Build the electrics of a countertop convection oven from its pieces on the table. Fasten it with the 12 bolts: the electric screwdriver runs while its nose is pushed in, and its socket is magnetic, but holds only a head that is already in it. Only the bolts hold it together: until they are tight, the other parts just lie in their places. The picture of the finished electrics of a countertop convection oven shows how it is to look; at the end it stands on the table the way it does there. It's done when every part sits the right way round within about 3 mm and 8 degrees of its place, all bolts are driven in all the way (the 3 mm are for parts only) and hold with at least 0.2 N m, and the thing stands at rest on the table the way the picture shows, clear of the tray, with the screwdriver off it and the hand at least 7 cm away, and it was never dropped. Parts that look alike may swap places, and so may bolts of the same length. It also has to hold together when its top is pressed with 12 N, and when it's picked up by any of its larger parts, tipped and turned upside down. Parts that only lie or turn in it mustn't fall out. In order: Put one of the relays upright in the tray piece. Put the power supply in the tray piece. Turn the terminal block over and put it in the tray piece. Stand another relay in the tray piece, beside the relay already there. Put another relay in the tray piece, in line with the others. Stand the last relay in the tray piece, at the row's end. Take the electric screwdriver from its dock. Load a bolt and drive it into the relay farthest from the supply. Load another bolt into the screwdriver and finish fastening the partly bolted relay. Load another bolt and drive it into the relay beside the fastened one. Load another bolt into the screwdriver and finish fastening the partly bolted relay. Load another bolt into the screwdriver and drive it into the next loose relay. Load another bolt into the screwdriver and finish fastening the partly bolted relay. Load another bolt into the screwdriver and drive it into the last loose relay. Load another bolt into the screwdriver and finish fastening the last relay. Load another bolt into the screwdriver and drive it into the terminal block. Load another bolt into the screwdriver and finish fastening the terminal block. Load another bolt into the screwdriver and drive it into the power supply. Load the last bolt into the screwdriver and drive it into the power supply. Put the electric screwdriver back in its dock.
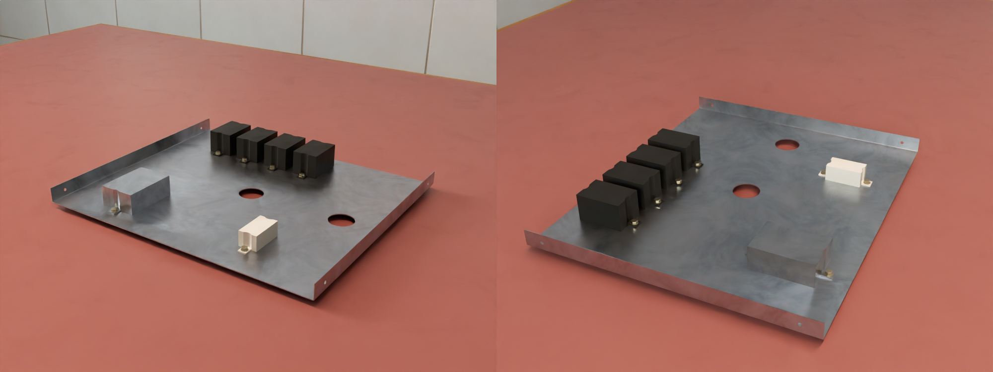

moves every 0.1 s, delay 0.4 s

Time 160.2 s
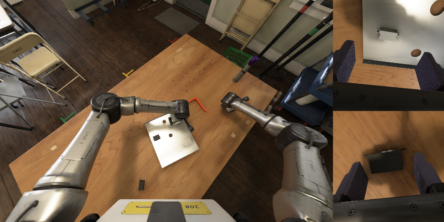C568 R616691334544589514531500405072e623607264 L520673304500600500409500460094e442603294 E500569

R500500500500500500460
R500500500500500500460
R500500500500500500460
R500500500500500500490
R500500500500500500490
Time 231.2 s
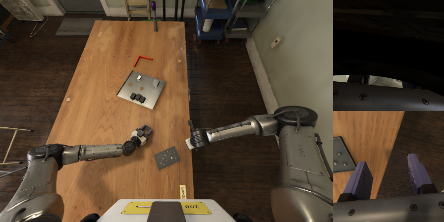C568 R530674269501600499592500540056e606598278 L461690294549547573417500556046e370625248 E500569

L500500501498499501500
L500500501496499503500
L500500501491500506500
L500501500486500509500
L501501501481500513500e508477535
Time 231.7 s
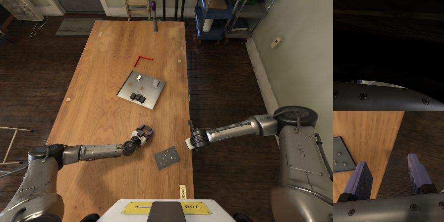C568 R530674268501600499592500540056e606598278 L461690294548549573417500555061e370625248 E500569

L501502500476500516500
L500502501474501518500
L500503500473501518500
L500503499473500518500
L500503499473500518500
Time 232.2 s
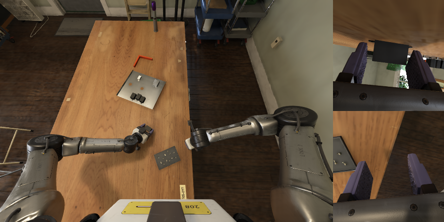C568 R530674269501600499592500540056e605598278 L461691295537574556417500555061e373616262 E500569

L500502499476500517500
L499503500480500514500
L499504499485500510500
L500503499491500506500
L500502499496500503460
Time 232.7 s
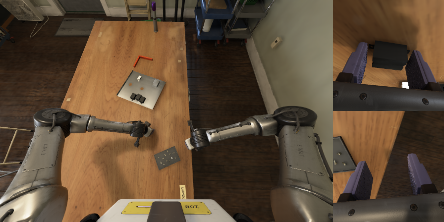C568 R530674269501600499592500540056e605599278 L461693294510598515417500556061e388603283 E500569

L500501500498500501460
L500501500500500500460
hold
hold
hold
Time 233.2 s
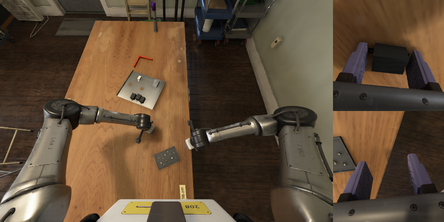C568 R537672267501600499591500541056e612597278 L468692292500600500417500555061e401599285 E500569

hold
L500500500500500500460
L500500500500500500460
L500500500500500500490
L500500500500500500490
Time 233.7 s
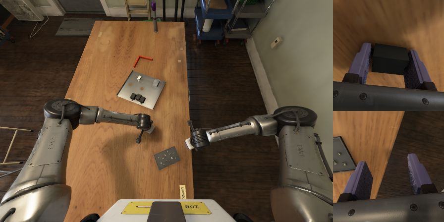C568 R530674269501600499592500540056e605599278 L461694294500600501417500556044e394601287 E500569

L500500500500500500490
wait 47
L500499500
L499495501
L499490501500499500500
L499484503500497500500
L499481506499493500500
L499481511499487500500
L499484517500481500500
